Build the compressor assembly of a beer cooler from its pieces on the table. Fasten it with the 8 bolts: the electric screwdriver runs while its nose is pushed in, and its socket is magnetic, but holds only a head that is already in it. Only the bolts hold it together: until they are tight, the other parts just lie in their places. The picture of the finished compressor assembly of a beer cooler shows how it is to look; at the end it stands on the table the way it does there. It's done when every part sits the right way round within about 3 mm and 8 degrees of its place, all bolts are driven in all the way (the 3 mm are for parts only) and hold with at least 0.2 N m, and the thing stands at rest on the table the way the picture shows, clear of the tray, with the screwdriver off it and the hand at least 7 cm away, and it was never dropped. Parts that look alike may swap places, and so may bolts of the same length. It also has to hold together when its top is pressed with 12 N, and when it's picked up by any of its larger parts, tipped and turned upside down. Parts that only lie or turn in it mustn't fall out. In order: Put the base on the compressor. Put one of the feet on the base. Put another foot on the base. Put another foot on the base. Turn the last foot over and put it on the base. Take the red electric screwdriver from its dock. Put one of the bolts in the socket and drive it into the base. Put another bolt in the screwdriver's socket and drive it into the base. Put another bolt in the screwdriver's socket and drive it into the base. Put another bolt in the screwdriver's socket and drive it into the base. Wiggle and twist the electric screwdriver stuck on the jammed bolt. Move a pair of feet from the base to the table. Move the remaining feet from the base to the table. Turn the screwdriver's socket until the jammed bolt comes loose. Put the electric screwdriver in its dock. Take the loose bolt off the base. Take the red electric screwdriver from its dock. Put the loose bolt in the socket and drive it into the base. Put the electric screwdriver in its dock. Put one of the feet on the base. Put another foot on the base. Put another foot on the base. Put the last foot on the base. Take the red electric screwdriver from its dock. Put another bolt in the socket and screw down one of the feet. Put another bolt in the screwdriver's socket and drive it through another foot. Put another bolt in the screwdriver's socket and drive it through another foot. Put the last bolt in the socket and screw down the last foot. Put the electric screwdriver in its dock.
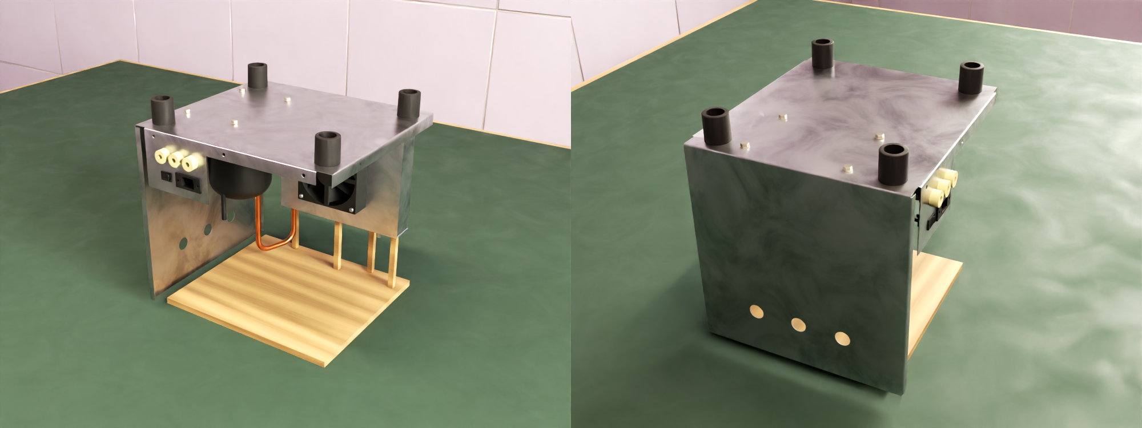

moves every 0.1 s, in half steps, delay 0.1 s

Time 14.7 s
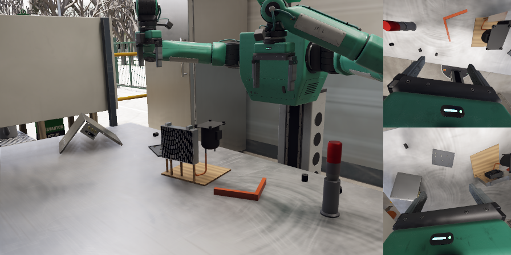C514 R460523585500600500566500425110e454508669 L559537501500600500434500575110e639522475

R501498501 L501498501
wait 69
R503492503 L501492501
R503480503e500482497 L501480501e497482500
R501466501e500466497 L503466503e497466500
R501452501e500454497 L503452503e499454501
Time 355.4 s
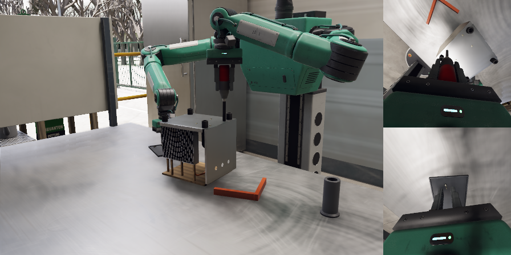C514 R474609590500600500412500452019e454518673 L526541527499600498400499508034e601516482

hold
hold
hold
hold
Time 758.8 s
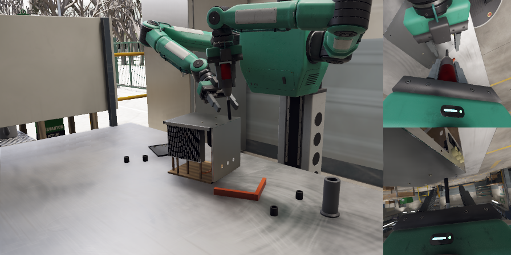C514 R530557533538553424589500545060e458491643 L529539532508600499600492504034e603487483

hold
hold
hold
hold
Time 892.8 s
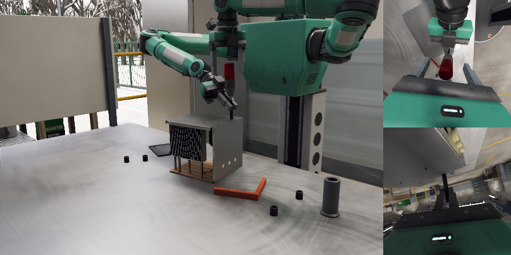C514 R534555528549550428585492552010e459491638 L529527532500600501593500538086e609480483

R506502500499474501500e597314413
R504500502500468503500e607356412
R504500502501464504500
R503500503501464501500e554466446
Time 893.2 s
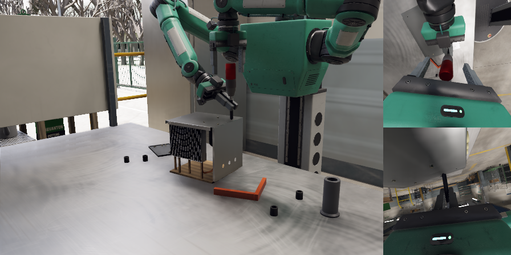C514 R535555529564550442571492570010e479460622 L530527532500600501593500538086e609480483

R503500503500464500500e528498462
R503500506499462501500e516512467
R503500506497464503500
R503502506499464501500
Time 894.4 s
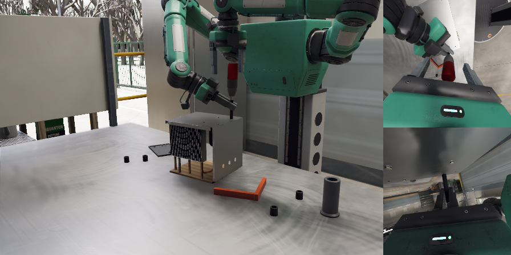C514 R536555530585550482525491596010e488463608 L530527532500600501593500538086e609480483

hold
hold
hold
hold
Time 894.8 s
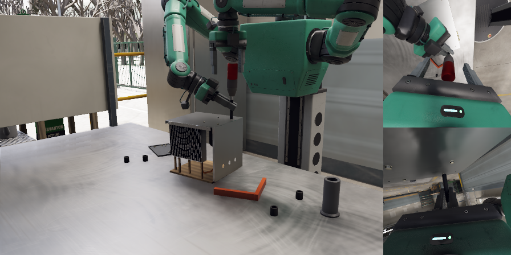C514 R536555530585550482525491596010e488463608 L530527532500600501593500538086e609480483

hold
hold
hold
hold
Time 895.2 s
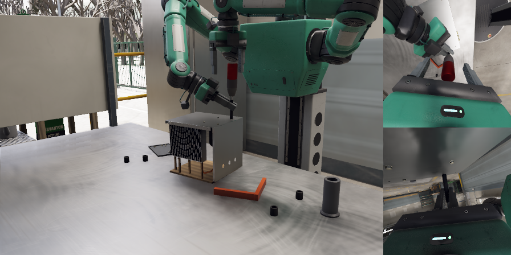C514 R536555530585550482525491596010e488463608 L530527532500600501593500538086e609480483

hold
hold
hold
hold
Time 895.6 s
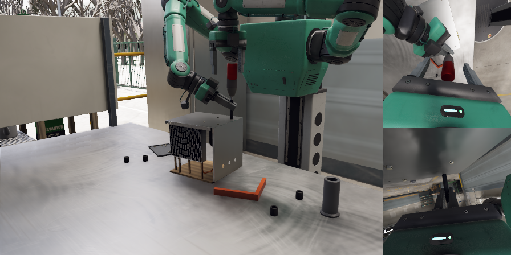C514 R536555530585550482525491596010e488463608 L530527532500600501593500538086e609480483

hold
hold
hold
R503500500499500501514
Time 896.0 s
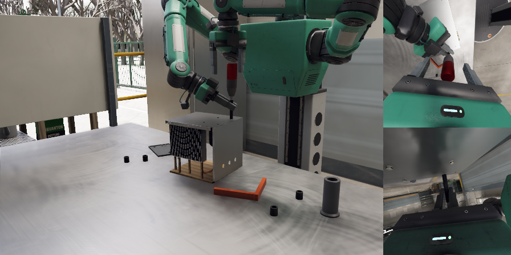C514 R536555530584551482525491596010e488463608 L530527532500600501593500538086e609480483

hold
hold
hold
R500498503499504501500
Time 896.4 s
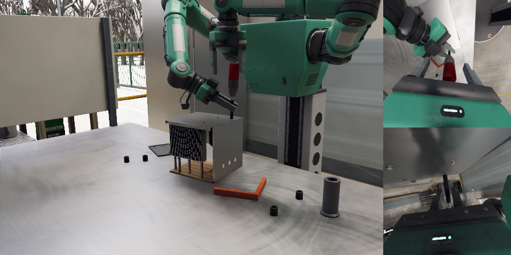C514 R536556530584551482525492596024e488463608 L530527532500600501593500538086e609480483

R500498500499516501500
R501498499497528500500
R499498499496534501500
R497498500497536503500
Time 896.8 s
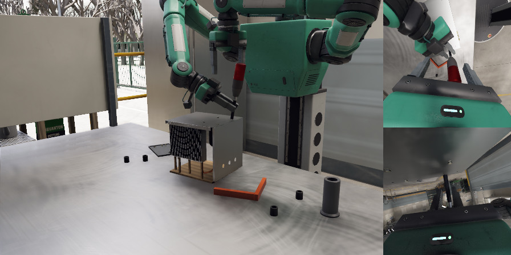C514 R536556529579551467542494591024e485461613 L530527532500600501593500538086e609480483

R497498500497536503500
R499498499499536501500
R499498499499536501500
R499498499499536501500
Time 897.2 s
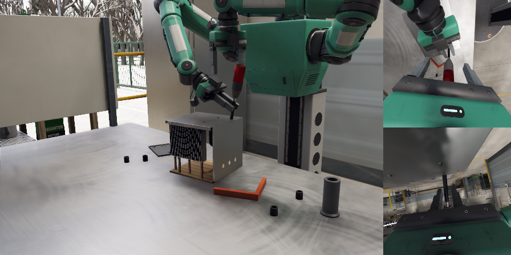C514 R535556528567552446565496576024e477463622 L530527532500600501593500538086e609480483

R499498499497536503500
R500500500497534503500
R501500501499534501500
R499500501499534501500
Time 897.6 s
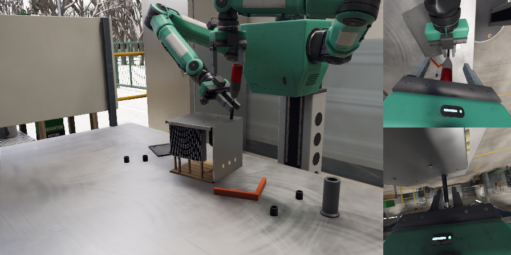C514 R536556528550552430582497557024e462484634 L530527532500600501593500538086e609480483

R493500501498536504500
R492500500497538503500
R496498498497538503500
R497498497497536503500
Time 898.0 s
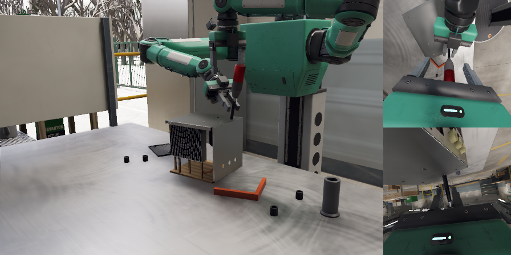C514 R534556528528552419595500532024e457514641 L529527532500600501593500538086e609480483

R497496497497536503500
R497498500497534503500
R500498500497522500500
R501498501
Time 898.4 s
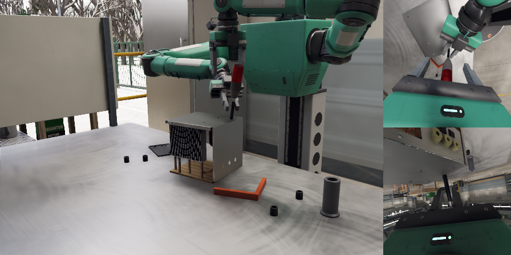C514 R533556527508550414599501510024e460524637 L530527532500600501593500538086e609480483

hold
hold
R501498501500498500476
hold
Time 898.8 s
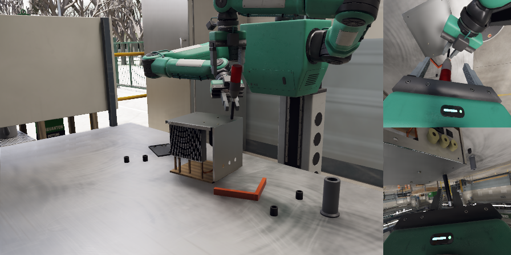C514 R533556527508550414600501510022e460524637 L530527532500600501593500538086e609480483

hold
hold
hold
hold
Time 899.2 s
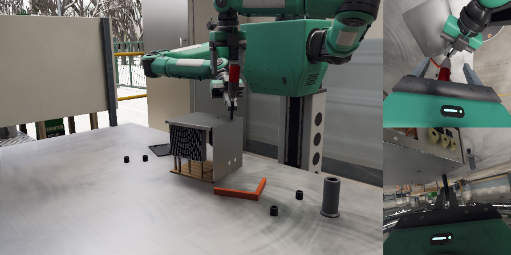C514 R533555527509550414599500510010e460524637 L530527532500600501593500538086e609480483

R500500500500498503500
R503500500500486503500
R506500500499472501500
R505500503497464500500
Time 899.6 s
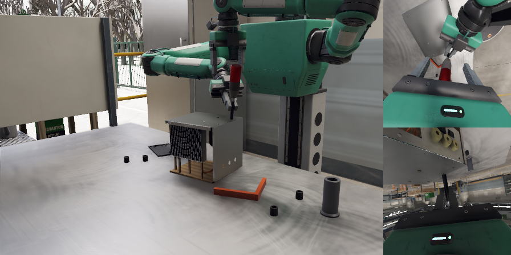C514 R534555527520551416597501524010e459520639 L529527532500600501593500538086e609480483

R505502503497462500500
R507502502500462500500
R508502503501464501500
R508502503499466501500
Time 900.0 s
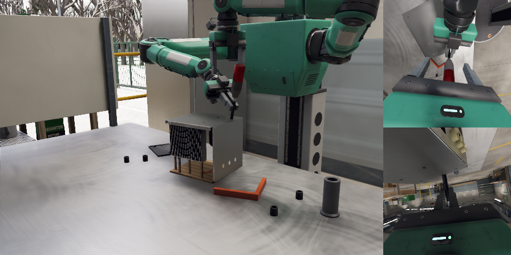C514 R535555528543551425586501551010e457503640 L529527532500600501593500538086e609480483

R508502503500468500500
R507500502500468500500e575320428
R505500503499466501500
R505498503500464503500
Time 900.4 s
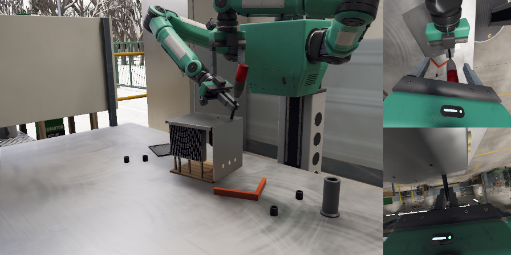C514 R536556528561550438571501571010e470470628 L530527532500600501593500538086e609480483

R504498504500464503500
R504498504499464501500e544474453
R503500506499464501500
R503500506500462500500
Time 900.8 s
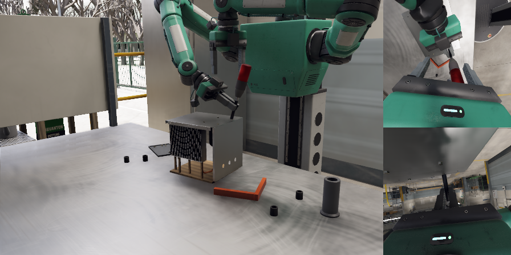C514 R537555529574550455552501586010e482461618 L530527532500600501593500538086e609480483

R503500506499462501500
R503500506499464501500
R503500506499466501500
R503500506499474501500
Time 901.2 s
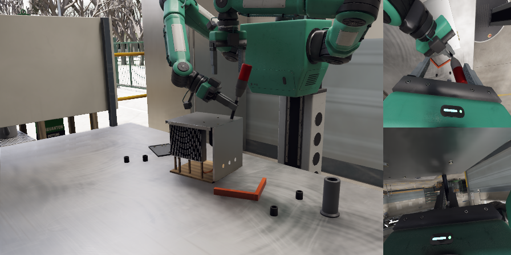C514 R537555531583550477526501597010e487462610 L530527532500600501593500538086e609480483

hold
hold
hold
hold
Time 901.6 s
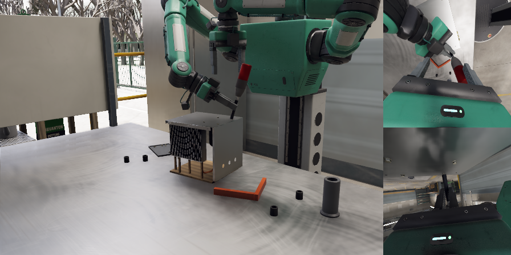C514 R537555531584551481521501598010e488462608 L530527532500600501593500538086e609480483

R503500500
hold
hold
hold
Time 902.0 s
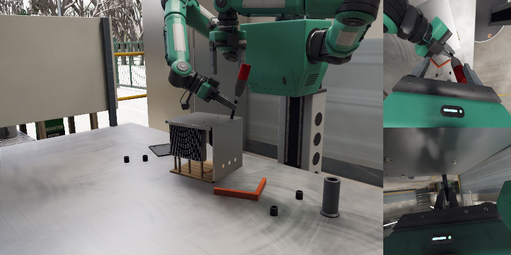C514 R537555531584551481521501598010e488462608 L530527532500600501593500538086e609480483

hold
hold
hold
hold
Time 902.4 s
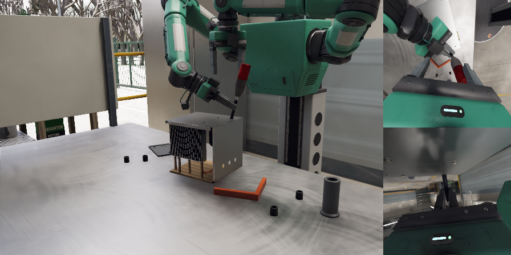C514 R537555531584551481521501598010e488462608 L530527532500600501593500538086e609480483

hold
hold
hold
hold
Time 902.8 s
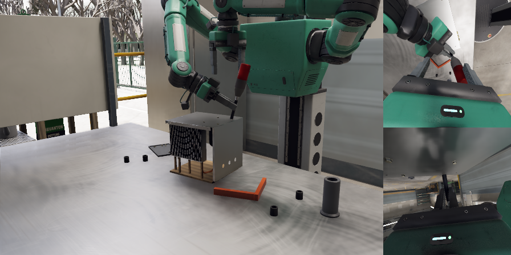C514 R537555531584551481521501598010e488462608 L530527532500600501593500538086e609480483

hold
hold
hold
hold
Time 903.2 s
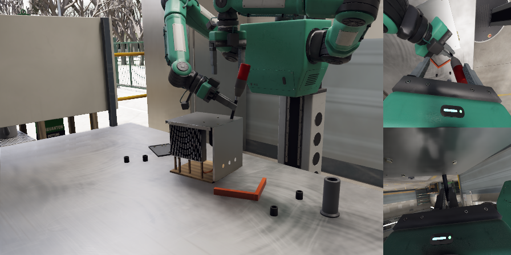C514 R537555531584551481521501598010e488462608 L530527532500600501593500538086e609480483

R504500502499500499515
R504500502499500499514
hold
hold
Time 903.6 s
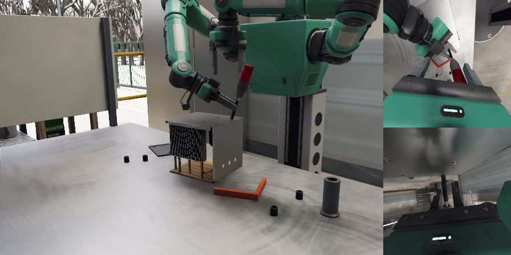C514 R537556531584551481521501598024e488463608 L530527532500600501593500538086e609480483

R500498503
R501498501500514500500
R501498499499528501500
R500496500497534500500
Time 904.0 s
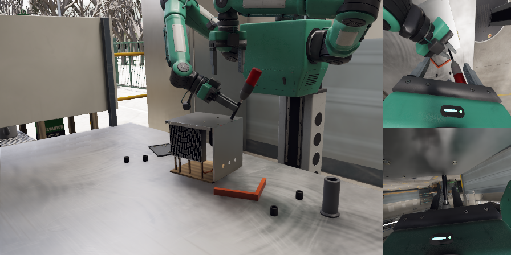C514 R537556530582551473531501595024e486462611 L530527532500600501593500538086e609480483

R497494500497536500500
R496496498499536501500
R496498498499538501500e471506537
R497498500499536501500
